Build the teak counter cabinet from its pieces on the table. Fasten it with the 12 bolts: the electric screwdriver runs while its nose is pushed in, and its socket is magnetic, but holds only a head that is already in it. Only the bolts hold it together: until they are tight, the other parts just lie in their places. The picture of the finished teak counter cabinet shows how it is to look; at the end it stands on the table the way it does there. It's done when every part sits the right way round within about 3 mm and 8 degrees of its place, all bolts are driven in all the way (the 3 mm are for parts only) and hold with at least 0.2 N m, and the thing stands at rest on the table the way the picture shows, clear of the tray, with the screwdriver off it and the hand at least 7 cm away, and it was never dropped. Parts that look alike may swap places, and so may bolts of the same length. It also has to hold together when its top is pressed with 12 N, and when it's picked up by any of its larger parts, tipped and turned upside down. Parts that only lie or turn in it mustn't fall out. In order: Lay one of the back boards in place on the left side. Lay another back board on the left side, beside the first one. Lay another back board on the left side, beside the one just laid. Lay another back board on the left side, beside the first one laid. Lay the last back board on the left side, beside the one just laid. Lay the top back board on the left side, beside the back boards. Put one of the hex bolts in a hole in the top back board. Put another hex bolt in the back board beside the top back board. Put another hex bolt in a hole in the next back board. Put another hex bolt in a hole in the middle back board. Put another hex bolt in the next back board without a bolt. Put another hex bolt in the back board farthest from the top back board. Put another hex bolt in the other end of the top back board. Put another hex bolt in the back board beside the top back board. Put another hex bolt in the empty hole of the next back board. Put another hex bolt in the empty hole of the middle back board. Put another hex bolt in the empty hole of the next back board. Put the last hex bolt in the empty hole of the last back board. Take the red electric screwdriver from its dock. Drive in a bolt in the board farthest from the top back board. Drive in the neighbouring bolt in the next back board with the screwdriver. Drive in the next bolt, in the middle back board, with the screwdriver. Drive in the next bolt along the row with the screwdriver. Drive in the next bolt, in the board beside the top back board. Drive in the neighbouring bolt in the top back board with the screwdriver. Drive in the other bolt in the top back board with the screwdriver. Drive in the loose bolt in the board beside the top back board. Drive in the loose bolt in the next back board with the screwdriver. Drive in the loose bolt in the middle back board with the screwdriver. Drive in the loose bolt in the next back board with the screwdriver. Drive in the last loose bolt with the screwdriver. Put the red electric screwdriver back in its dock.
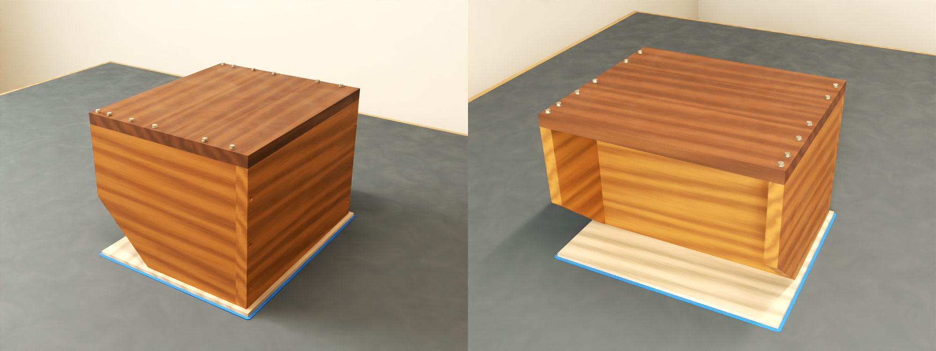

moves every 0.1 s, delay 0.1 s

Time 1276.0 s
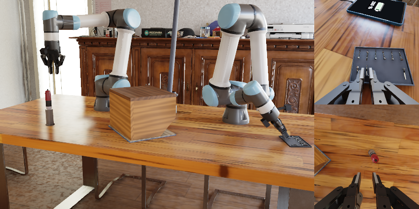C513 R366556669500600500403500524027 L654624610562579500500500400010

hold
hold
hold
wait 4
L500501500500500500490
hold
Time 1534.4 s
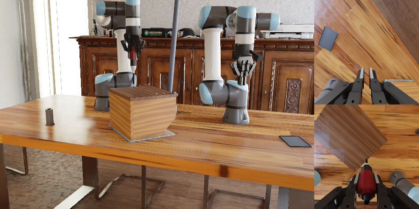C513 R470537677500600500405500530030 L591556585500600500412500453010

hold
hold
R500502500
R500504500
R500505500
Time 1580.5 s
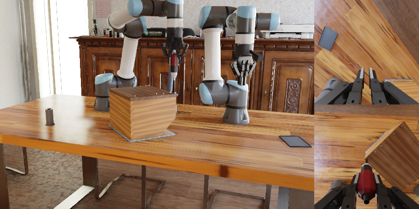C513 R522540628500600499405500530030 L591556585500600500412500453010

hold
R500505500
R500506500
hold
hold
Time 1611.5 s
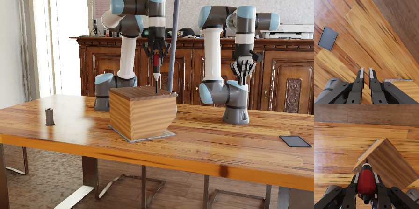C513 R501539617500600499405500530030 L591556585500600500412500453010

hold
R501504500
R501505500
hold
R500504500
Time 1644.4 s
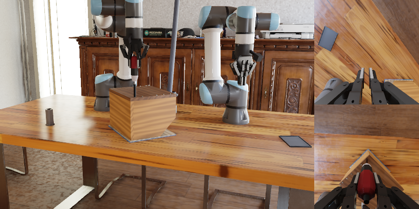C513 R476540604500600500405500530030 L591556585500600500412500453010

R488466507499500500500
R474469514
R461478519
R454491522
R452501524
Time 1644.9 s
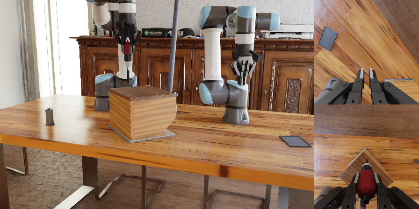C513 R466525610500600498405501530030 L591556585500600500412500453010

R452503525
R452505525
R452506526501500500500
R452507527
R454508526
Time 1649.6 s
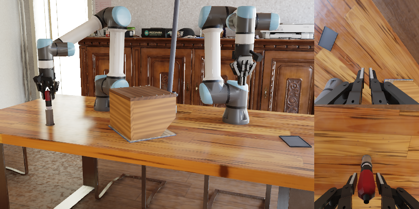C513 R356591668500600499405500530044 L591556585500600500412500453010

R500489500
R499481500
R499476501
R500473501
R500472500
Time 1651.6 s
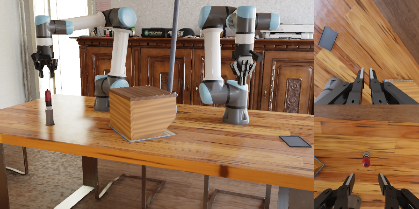C513 R356562669500600500405500530055 L591556585500600500412500453010

done
